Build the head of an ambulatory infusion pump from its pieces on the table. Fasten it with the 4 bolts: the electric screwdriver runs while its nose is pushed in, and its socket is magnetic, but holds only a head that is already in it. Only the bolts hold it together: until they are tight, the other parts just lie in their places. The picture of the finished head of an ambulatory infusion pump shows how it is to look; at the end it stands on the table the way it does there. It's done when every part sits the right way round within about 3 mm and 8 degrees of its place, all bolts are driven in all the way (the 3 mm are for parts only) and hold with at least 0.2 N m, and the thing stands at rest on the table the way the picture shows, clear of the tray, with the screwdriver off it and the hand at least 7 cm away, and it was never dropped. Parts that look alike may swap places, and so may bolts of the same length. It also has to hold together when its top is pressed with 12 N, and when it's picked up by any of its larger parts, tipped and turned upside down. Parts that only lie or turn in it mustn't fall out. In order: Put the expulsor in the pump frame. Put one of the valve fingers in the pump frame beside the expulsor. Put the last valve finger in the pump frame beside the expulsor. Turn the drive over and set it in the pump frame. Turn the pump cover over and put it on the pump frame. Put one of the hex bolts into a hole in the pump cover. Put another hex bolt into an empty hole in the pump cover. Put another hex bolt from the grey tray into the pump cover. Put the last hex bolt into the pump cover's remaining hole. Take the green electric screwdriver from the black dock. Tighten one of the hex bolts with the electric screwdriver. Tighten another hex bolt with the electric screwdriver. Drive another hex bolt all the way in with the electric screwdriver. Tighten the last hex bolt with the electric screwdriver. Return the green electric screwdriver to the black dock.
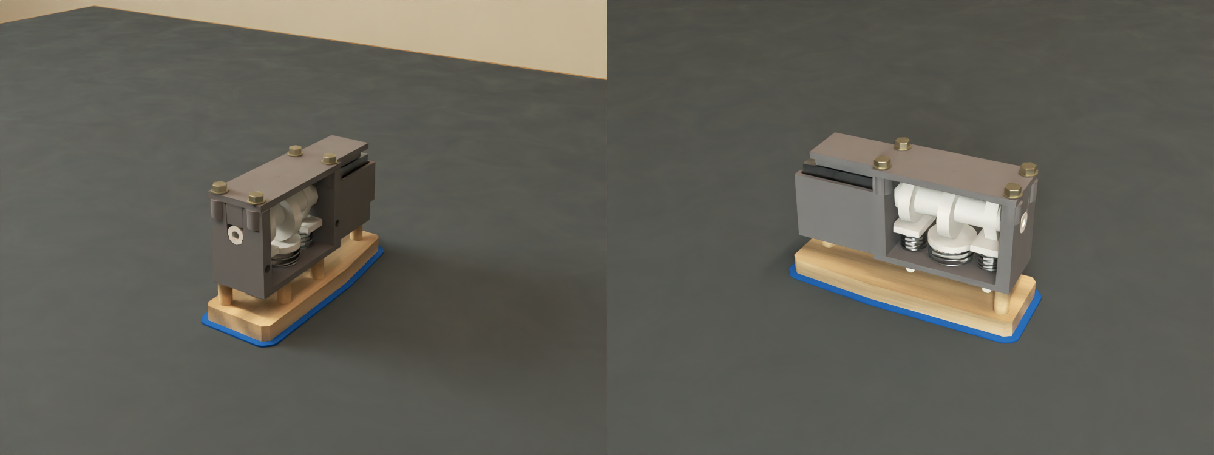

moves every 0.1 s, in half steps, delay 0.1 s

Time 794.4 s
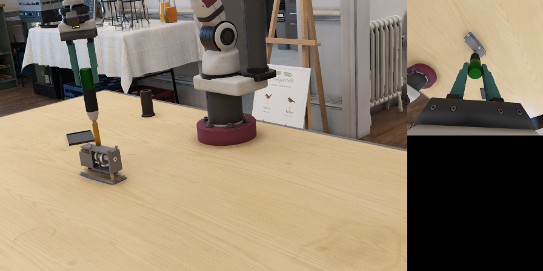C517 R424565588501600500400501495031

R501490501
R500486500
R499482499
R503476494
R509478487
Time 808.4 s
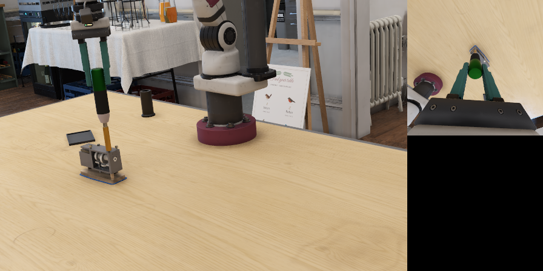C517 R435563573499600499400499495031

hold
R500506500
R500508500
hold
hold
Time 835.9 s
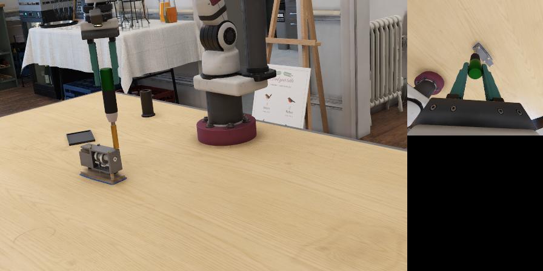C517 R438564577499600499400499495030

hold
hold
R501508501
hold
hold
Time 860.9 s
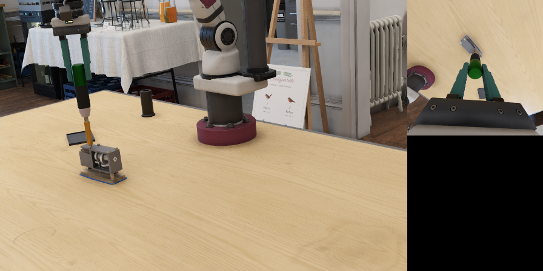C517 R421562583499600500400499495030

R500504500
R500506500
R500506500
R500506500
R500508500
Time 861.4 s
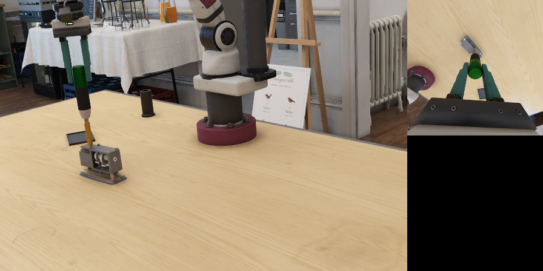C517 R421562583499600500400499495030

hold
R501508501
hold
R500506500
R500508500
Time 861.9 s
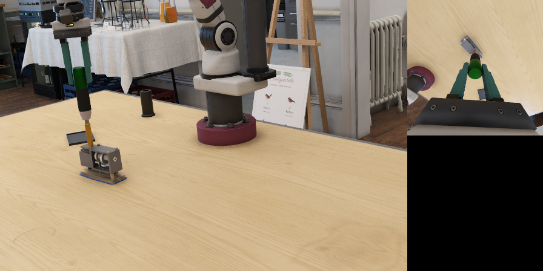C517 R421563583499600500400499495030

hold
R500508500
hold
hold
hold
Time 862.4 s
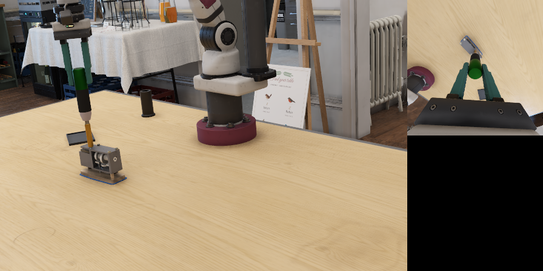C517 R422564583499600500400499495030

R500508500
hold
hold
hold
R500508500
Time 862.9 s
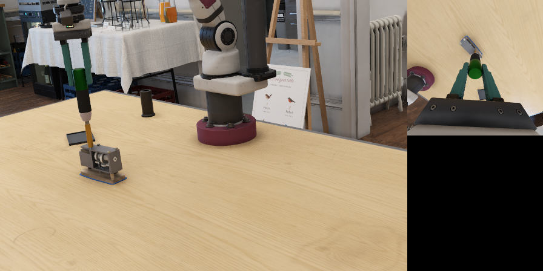C517 R422564583499600500400499495030

hold
R500508500
hold
R500508500
hold
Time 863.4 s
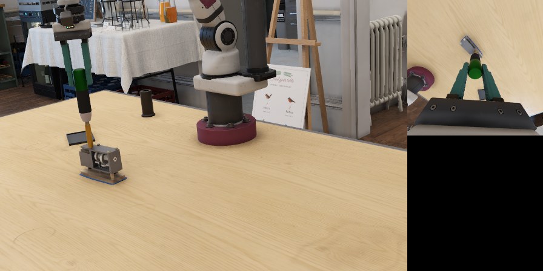C517 R422564583499600500400499495030

R500508500
hold
R500508500
R500510500
hold
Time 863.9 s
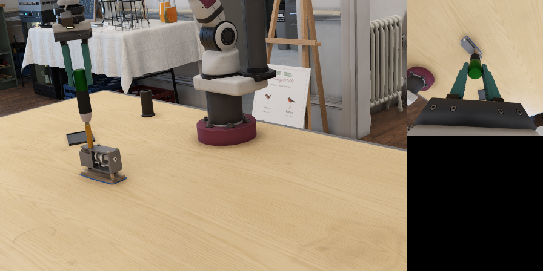C517 R422565583499600500400499495030

hold
hold
hold
hold
hold
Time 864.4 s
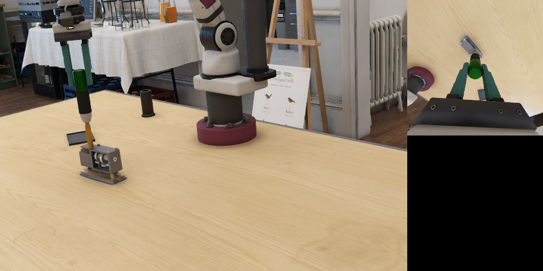C517 R422565583499600500400499495030

hold
R500508500
hold
R500508500
hold
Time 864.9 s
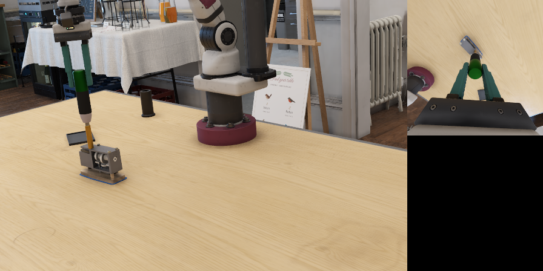C517 R422565583499600500400499495030

hold
hold
hold
hold
R500508500
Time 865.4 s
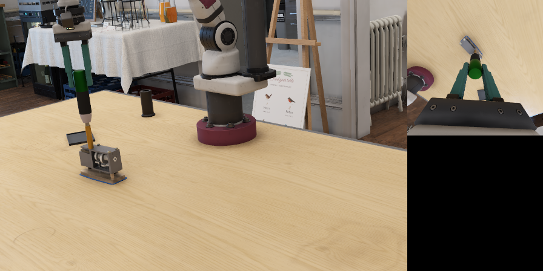C517 R421565583499600500400499495030

hold
R500510500
hold
hold
hold
R500508500
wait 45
R500502500
R500490500
R500484500
R500480500
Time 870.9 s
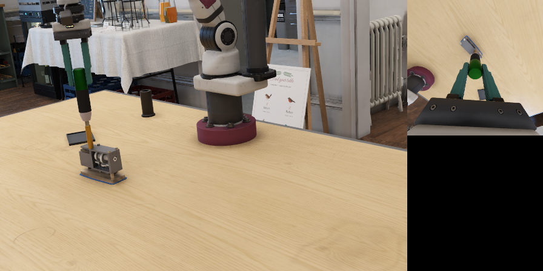C517 R421563583499600500400499495030

R502472507
R502470515
R500474541500496500500
R498482572500494497500
R503492596500494497500
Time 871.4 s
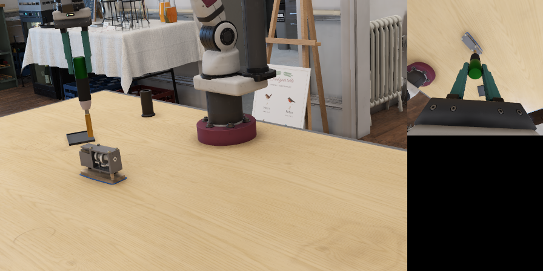C517 R421557592500600499400500493030

R510498607500492497500
R512502610501492499500
R514504611501494499500
R517502611501496499500
R518498610503496497500
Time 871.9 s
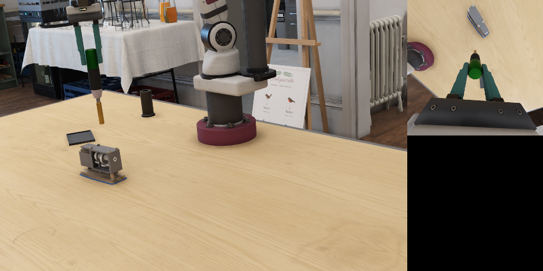C517 R424558620501600497401501487030

R518496610
R517494611503496500500
R515492613
R518492615
R521492615
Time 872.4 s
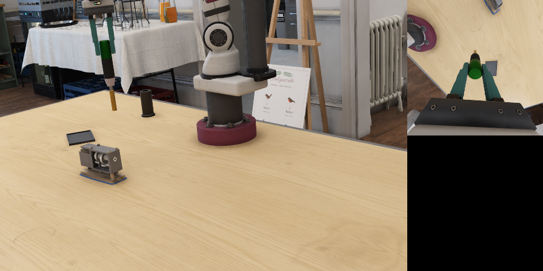C517 R428556650501600497401501485030

R522494611504498498500
R522496608
R525498608503496500500
R524498610
R521496607503496500500
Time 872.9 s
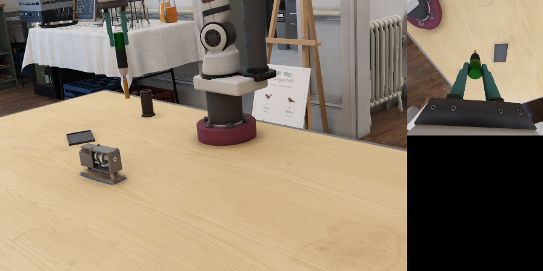C517 R433555679501600497402500482030

R518494604
R514490606504496501500
R517488608504496501500
R521488612
R522494605503498500500
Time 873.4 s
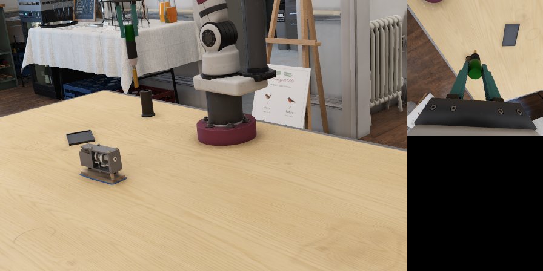C517 R438553707500600498402500479030

R520504593504496501500
R515516566
R507524537
R501526517
R500522506500500500500
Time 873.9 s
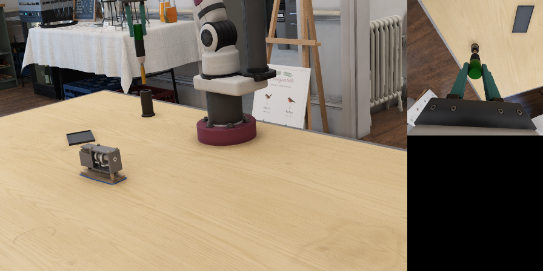C517 R440558722500600499403499478030

R500512500
hold
hold
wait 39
R500506500
R500518500
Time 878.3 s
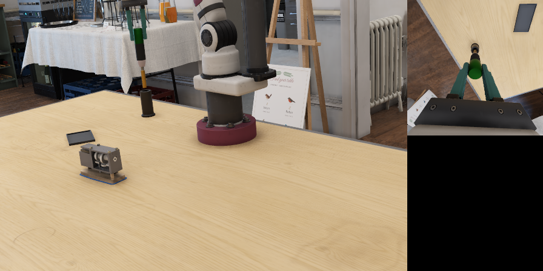C517 R440559722499600499402499478030

R500534500
R501546499
R504554498
R503556500
R501554501
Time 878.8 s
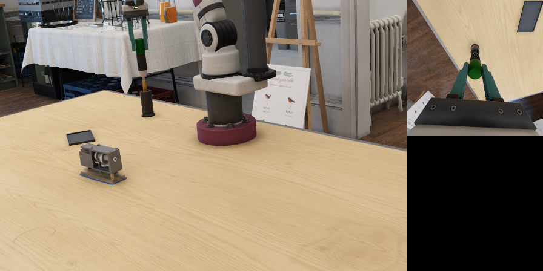C517 R441571721499600499403499478030

R500548500
R499538499
R499528499
R500518500
hold
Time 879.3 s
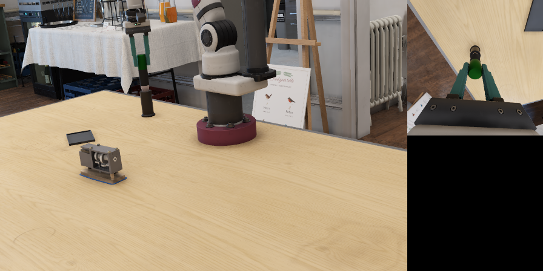C517 R441582721499600499402499478030

hold
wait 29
R500502500500500500517
hold
hold
hold
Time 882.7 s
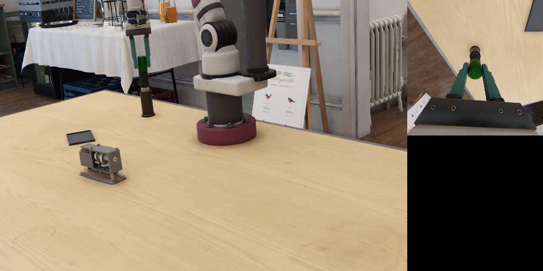C517 R441582721499600499403499478046

hold
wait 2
R500488500
R501476501
R500460500
R499448499
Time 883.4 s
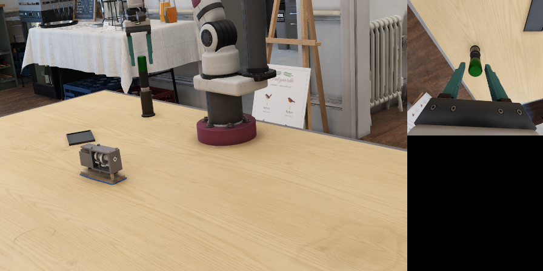C517 R441576721499600499402499478047

R497448500
R499460501
R500478500
R500492500
hold
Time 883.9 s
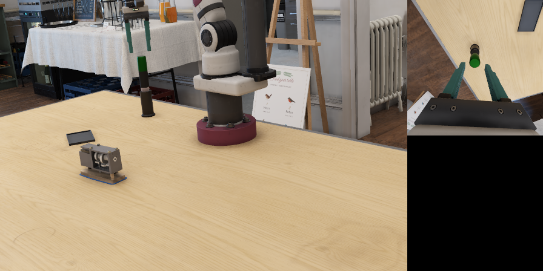C517 R440569722499600499403499478047

R500500500
hold
hold
hold
hold
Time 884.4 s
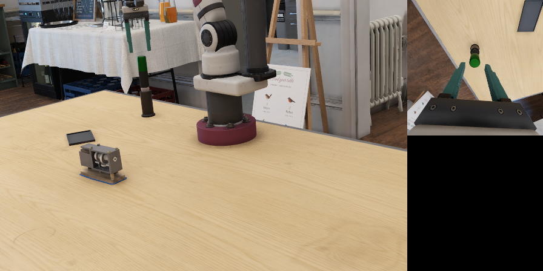C517 R440569722499600499403499478047

hold
hold
hold
hold
hold
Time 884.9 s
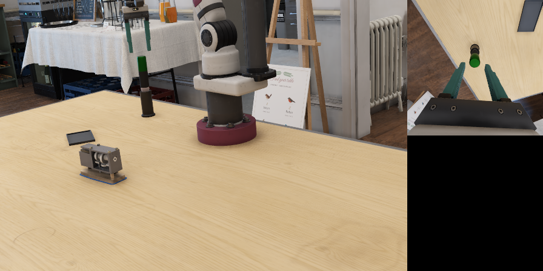C517 R440569722499600499403499478047

done
